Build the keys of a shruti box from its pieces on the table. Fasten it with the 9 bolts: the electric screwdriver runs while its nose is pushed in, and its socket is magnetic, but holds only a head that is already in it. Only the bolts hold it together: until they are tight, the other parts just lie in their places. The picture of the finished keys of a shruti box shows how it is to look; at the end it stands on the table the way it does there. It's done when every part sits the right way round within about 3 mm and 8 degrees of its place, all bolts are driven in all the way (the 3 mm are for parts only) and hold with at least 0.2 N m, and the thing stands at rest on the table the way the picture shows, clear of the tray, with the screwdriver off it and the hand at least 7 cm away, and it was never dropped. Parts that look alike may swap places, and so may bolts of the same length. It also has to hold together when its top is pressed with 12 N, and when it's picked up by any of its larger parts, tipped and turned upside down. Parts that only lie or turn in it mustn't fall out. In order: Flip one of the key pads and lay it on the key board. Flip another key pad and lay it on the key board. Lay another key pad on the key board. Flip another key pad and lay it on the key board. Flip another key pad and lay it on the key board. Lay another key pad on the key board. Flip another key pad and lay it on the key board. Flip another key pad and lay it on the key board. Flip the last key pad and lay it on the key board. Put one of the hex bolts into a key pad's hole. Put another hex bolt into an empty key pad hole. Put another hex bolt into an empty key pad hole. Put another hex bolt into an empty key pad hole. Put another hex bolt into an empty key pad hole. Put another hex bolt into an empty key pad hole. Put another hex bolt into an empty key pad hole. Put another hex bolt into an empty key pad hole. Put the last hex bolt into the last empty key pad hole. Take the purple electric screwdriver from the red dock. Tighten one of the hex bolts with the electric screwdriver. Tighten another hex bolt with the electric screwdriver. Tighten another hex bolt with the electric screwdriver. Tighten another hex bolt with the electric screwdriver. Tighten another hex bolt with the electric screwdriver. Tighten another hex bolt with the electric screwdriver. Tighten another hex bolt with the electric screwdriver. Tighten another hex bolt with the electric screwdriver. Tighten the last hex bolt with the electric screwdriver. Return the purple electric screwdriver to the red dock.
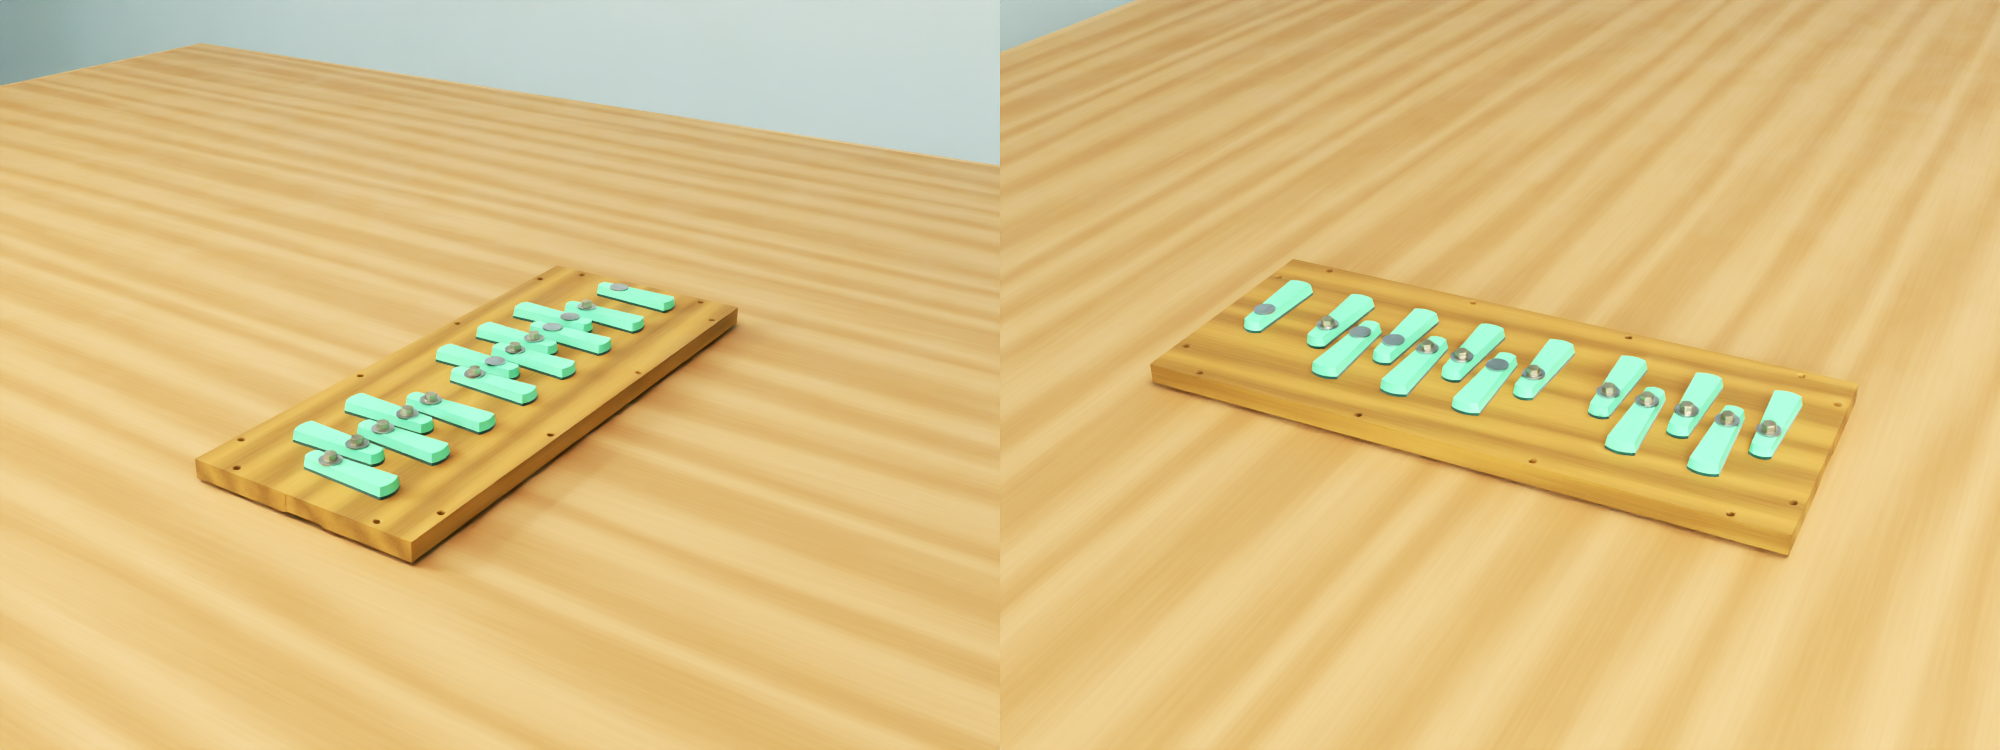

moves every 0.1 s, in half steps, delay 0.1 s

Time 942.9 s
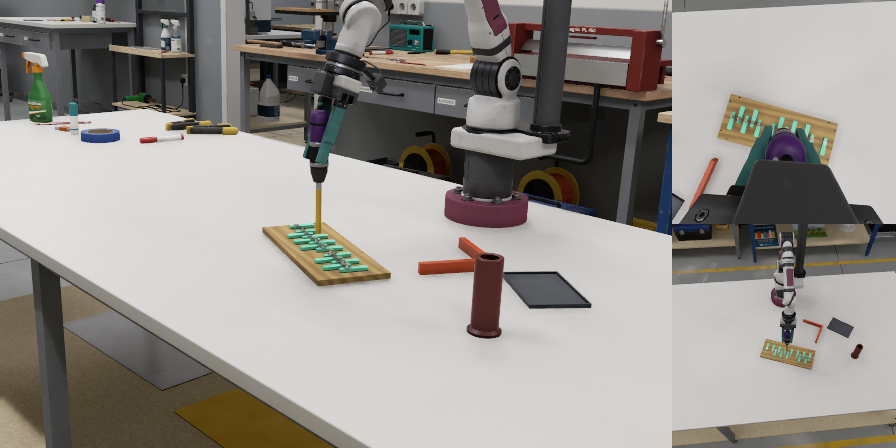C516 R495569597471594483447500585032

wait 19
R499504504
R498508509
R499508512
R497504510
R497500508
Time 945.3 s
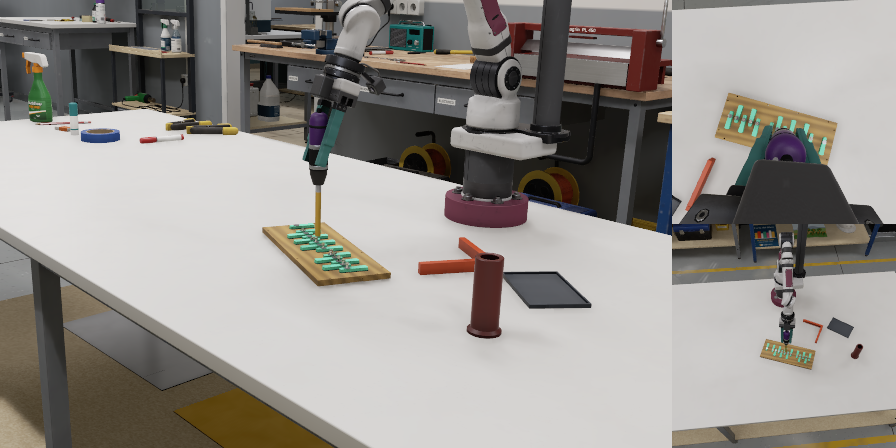C516 R495570598471594483447500585032

R499500504
hold
hold
hold
hold
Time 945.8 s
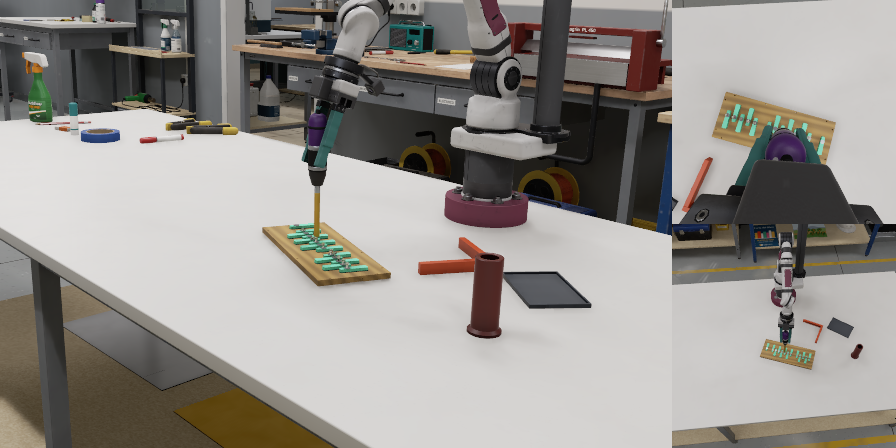C516 R494571599471594483447500585032

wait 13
R499500502
R499502502
R500502500
hold
R502502501
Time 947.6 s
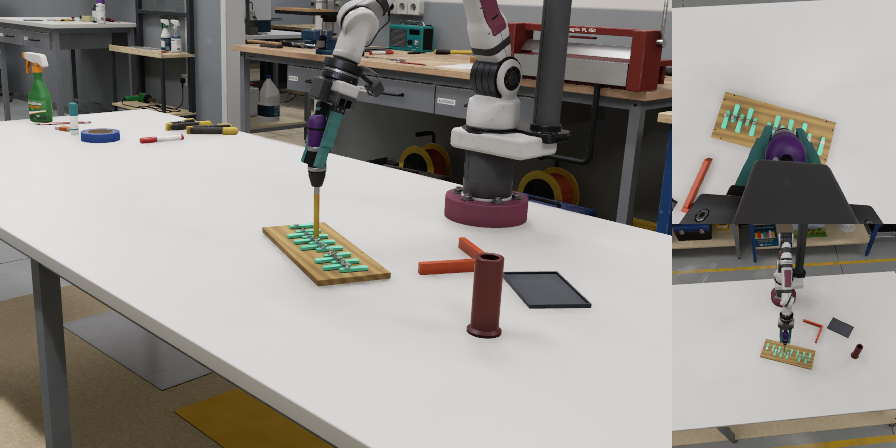C516 R494571599471594483447500585032

hold
R502504501
hold
hold
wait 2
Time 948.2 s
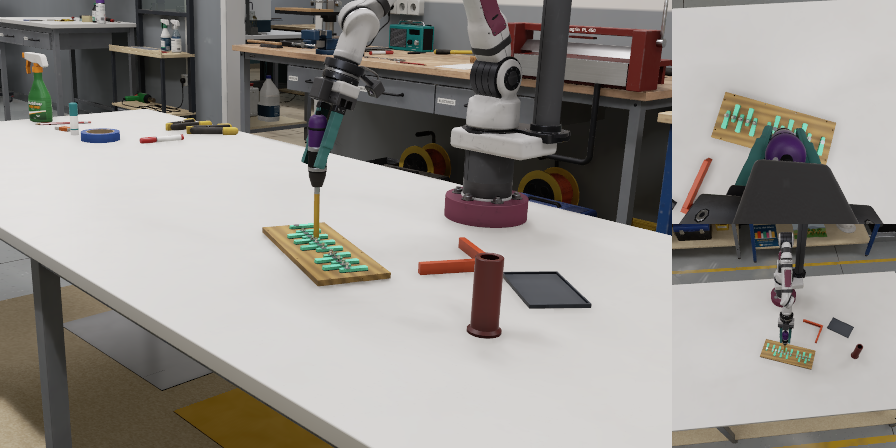C516 R494571599471594482447500585032

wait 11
R500504500
R500506500
R502508501
R502510501
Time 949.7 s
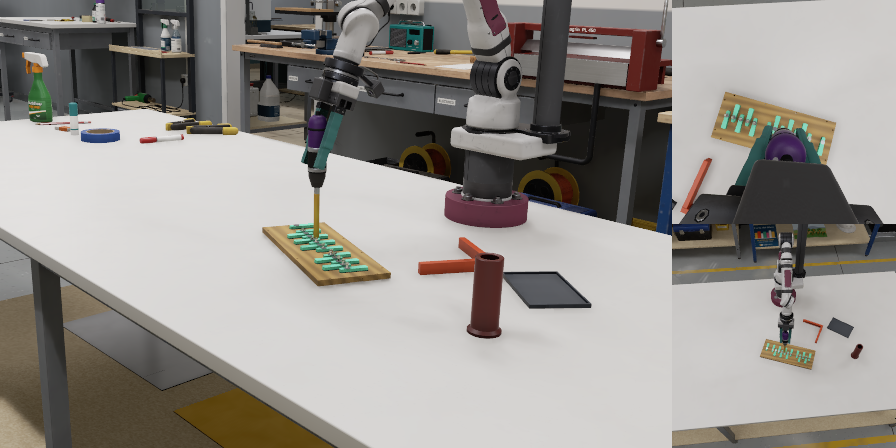C516 R494572599471594482447500585032

R500512500
hold
R502508501
R502508501
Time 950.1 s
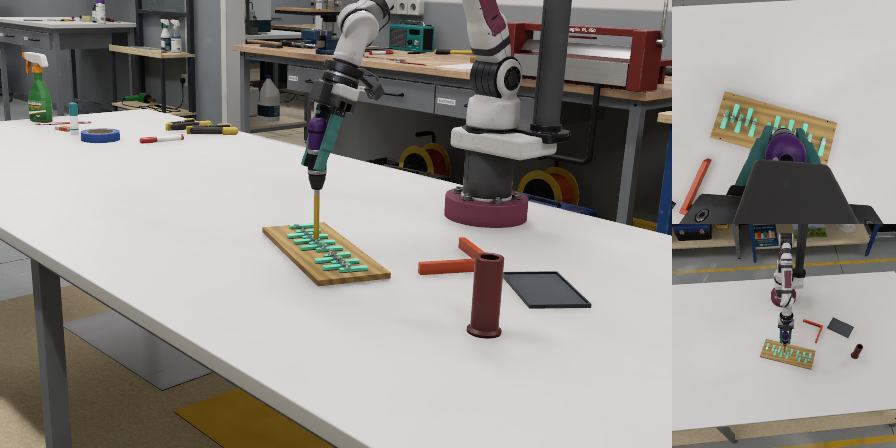C516 R494572599471594483447500585032

R500508500
hold
R500508500
hold
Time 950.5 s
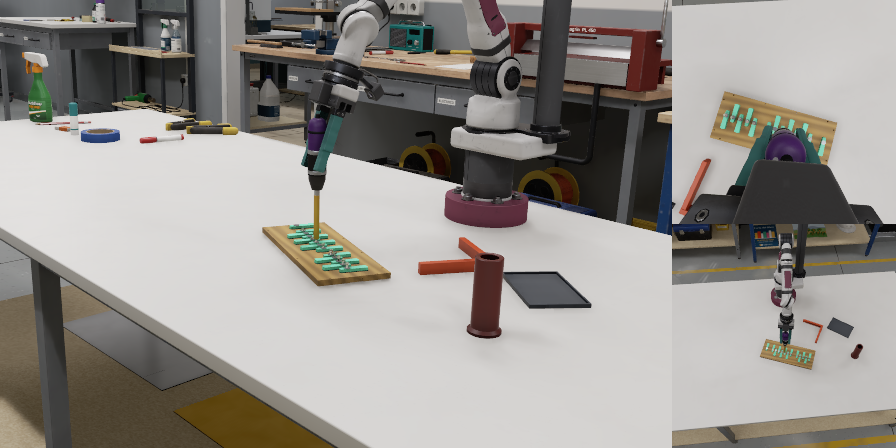C516 R494573599471594483447500585032

R500508500
R500508500
R500508500
hold
